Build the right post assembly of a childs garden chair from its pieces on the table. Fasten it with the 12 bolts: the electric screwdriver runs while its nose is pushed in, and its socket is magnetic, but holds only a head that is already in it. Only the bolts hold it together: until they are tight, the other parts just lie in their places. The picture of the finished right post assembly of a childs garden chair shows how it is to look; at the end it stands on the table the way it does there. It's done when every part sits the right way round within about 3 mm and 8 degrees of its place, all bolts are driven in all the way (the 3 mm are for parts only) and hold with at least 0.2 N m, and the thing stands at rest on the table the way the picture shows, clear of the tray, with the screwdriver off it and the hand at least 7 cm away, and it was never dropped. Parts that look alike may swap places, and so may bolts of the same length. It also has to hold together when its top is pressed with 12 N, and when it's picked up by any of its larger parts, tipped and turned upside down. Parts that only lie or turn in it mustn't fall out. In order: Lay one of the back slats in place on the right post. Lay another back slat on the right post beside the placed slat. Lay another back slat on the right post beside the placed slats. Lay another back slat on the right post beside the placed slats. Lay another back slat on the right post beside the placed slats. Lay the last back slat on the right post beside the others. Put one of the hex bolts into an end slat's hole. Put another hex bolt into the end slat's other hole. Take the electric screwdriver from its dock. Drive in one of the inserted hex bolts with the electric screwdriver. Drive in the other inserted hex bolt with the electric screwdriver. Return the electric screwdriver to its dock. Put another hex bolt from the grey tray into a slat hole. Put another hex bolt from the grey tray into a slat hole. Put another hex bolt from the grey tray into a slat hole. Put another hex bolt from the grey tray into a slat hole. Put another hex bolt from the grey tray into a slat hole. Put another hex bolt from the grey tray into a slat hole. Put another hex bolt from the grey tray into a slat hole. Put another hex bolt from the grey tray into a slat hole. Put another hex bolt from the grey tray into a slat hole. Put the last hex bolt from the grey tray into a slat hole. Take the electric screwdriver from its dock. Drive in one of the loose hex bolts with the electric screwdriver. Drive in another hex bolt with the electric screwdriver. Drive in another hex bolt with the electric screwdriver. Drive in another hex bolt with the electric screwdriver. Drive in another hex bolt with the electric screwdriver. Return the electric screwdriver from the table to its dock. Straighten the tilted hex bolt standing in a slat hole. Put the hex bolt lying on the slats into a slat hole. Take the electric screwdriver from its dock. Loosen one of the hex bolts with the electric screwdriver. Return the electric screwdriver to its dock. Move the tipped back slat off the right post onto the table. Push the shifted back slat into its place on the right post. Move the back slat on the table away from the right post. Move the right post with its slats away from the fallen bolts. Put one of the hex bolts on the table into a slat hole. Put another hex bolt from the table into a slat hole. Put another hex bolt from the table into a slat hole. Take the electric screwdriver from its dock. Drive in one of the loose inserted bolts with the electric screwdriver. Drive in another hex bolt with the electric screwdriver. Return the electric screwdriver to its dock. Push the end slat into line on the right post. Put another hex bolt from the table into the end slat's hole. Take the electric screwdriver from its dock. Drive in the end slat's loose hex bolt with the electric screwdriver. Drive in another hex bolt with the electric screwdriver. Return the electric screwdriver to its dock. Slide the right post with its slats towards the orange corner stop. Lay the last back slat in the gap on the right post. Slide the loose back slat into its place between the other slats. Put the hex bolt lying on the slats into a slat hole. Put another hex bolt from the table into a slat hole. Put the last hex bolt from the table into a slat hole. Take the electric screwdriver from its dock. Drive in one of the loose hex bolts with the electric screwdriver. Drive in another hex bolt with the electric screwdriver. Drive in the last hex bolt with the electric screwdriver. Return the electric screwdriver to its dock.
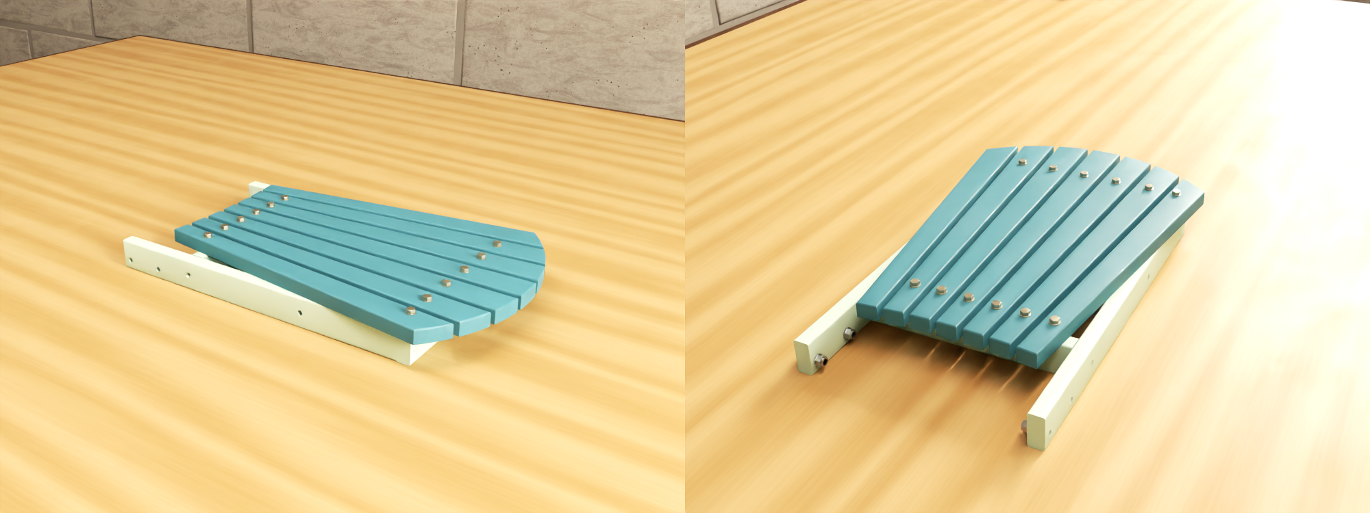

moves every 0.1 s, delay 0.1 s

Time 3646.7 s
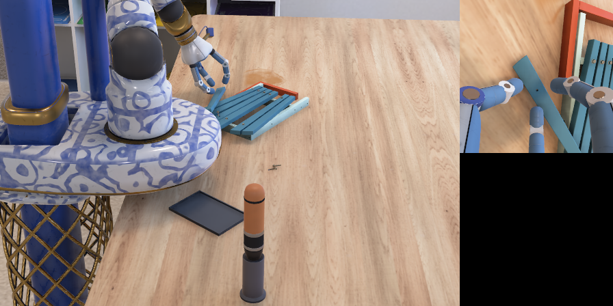C529 R490717741547588503544479413038t500473646i524514647m477514646e439601690

hold
hold
hold
hold
hold
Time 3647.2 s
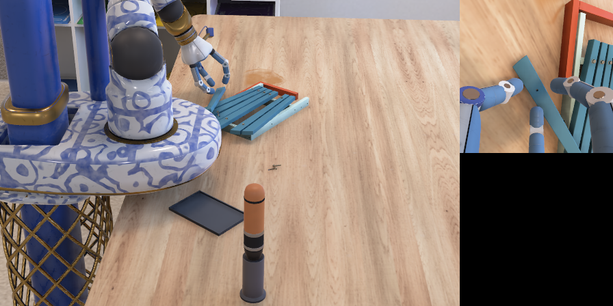C529 R490717741547588503544479413038t500473646i524514647m477514646e439601690

hold
hold
hold
hold
hold
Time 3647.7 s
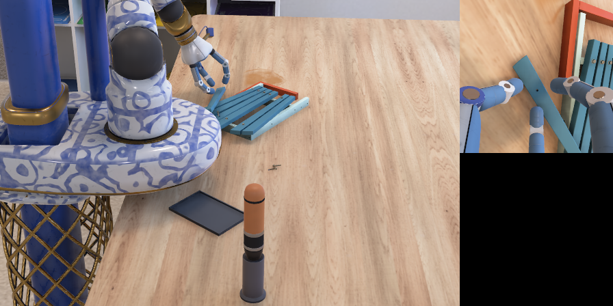C529 R490717741547588503544479413038t500473646i524514647m477514646e439601690

hold
hold
hold
hold
hold
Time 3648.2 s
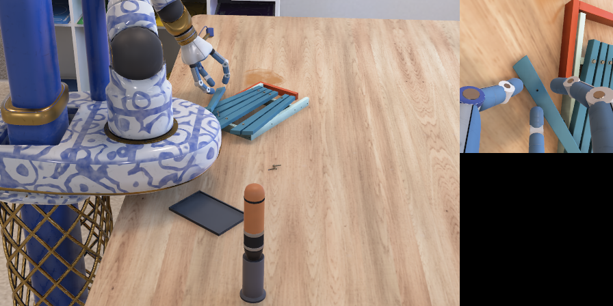C529 R490717741547588503544479413038t500473646i524514647m477514646e439601690

hold
hold
hold
hold
hold
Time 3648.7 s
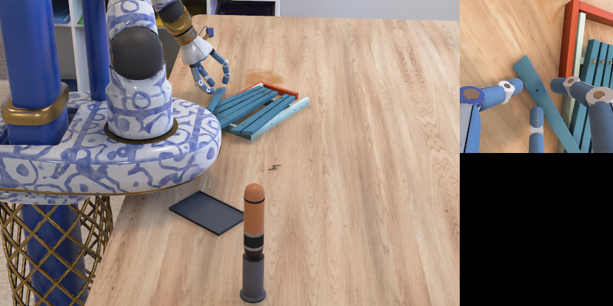C529 R490717741547588503544479413038t500473646i524514647m477514646e439601690

hold
hold
hold
hold
hold
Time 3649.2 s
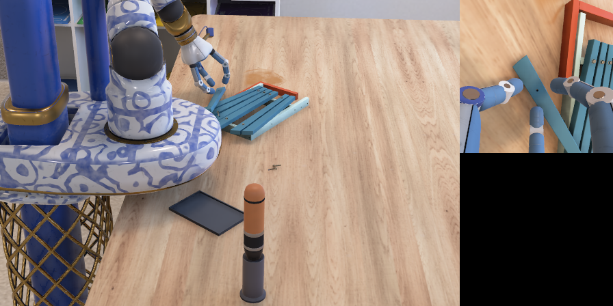C529 R490717741547588503544479413038t500473646i524514647m477514646e439601690

hold
hold
hold
hold
hold
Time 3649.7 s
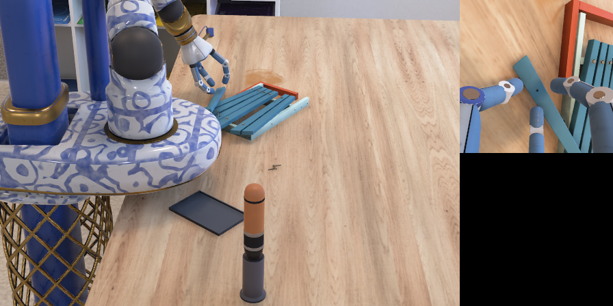C529 R490717741547588503544479413038t500473646i524514647m477514646e439601690

hold
hold
hold
hold
hold
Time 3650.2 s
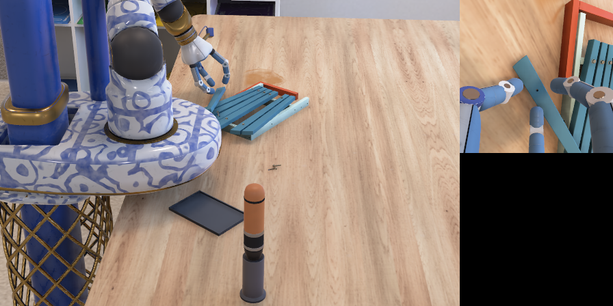C529 R490717741547588503544479413038t500473646i524514647m477514646e439601690

hold
hold
hold
hold
hold
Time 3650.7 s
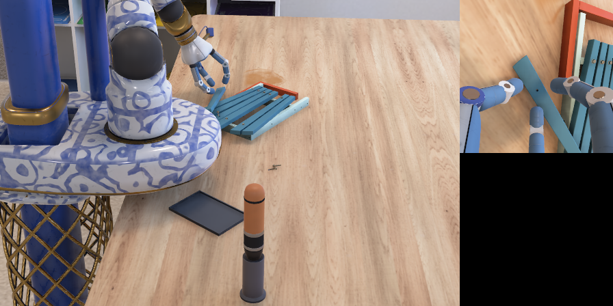C529 R490717741547588503544479413038t500473646i524514647m477514646e439601690

hold
hold
hold
hold
hold
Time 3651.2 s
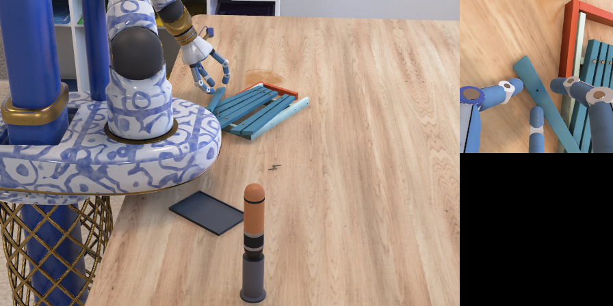C529 R490717741547588503544479413038t500473646i524514647m477514646e439601690

hold
hold
hold
hold
hold
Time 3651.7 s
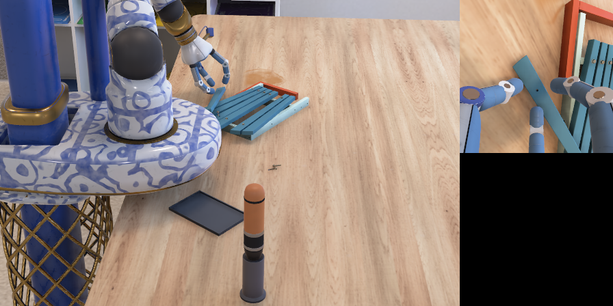C529 R490717741547588503544479413038t500473646i524514647m477514646e439601690

hold
hold
hold
hold
hold
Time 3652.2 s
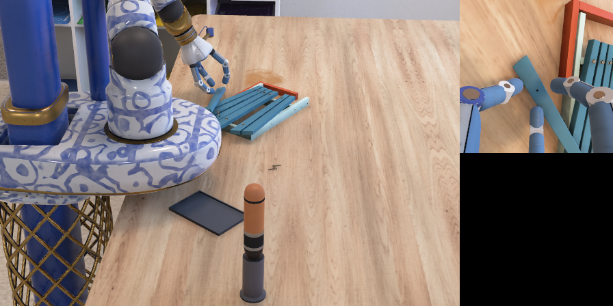C529 R490717741547588503544479413038t500473646i524514647m477514646e439601690

hold
hold
hold
hold
hold
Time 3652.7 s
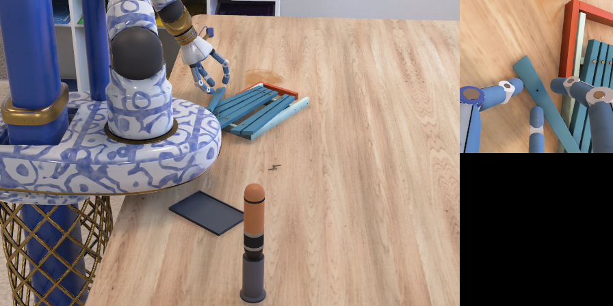C529 R490717741547588503544479413038t500473646i524514647m477514646e439601690

hold
hold
hold
hold
hold
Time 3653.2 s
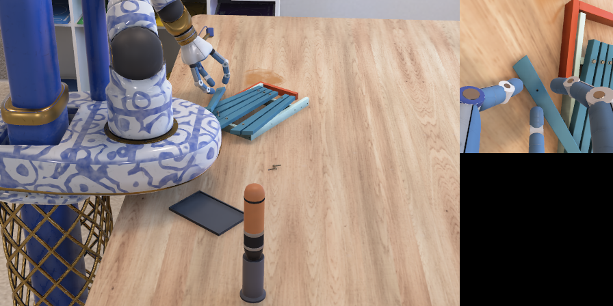C529 R490717741547588503544479413038t500473646i524514647m477514646e439601690

hold
hold
hold
hold
hold
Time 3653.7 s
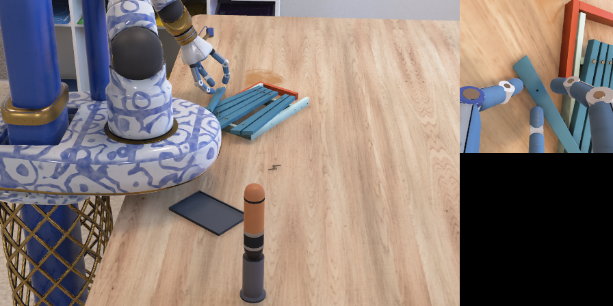C529 R490717741547588503544479413038t500473646i524514647m477514646e439601690

hold
hold
hold
hold
hold
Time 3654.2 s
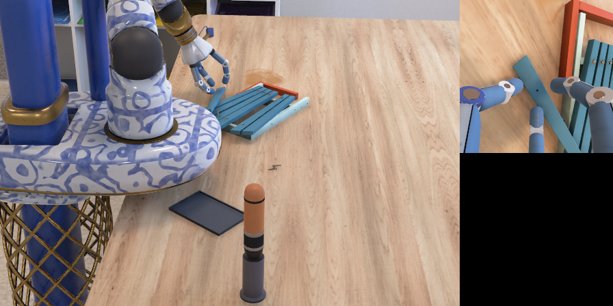C529 R490717741547588503544479413038t500473646i524514647m477514646e439601690

hold
hold
hold
hold
hold
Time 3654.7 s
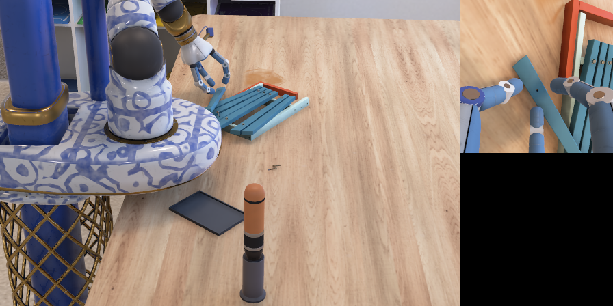C529 R490717741547588503544479413038t500473646i524514647m477514646e439601690

hold
hold
hold
hold
hold
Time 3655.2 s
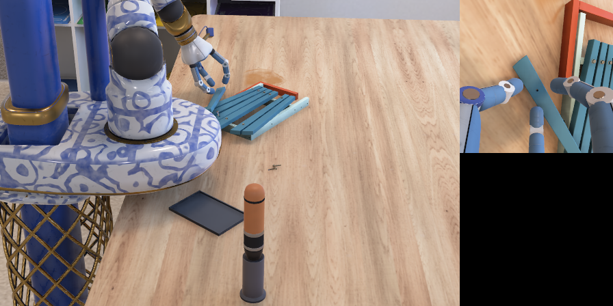C529 R490717741547588503544479413038t500473646i524514647m477514646e439601690

hold
hold
hold
hold
hold
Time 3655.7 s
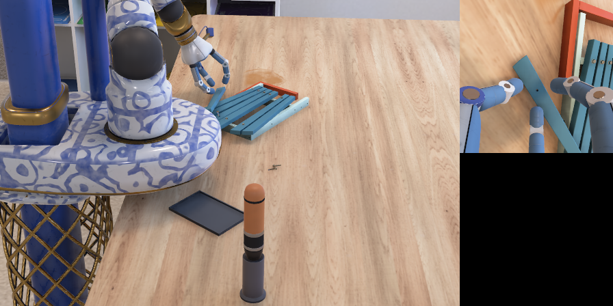C529 R490717741547588503544479413038t500473646i524514647m477514646e439601690

hold
hold
hold
hold
hold
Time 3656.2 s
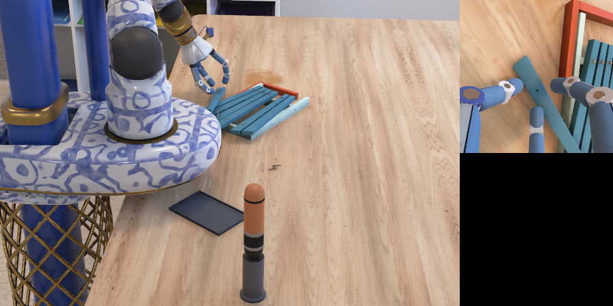C529 R490717741547588503544479413038t500473646i524514647m477514646e439601690

hold
hold
hold
hold
hold
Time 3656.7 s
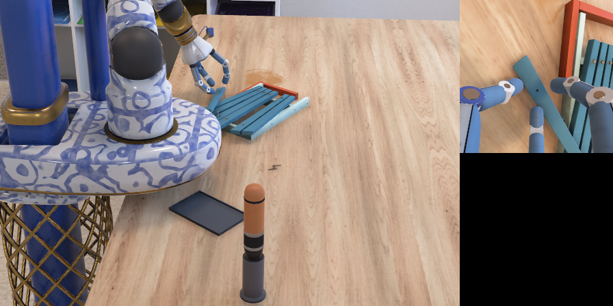C529 R490717741547588503544479413038t500473646i524514647m477514646e439601690

hold
hold
hold
hold
hold
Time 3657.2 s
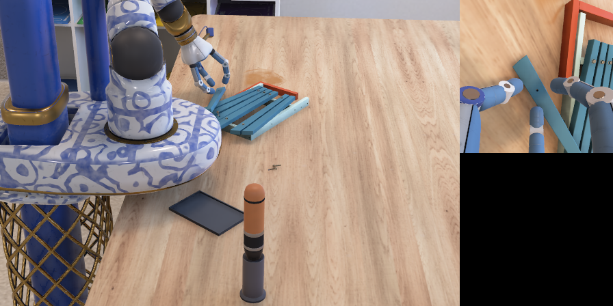C529 R490717741547588503544479413038t500473646i524514647m477514646e439601690

hold
hold
hold
hold
hold
hold
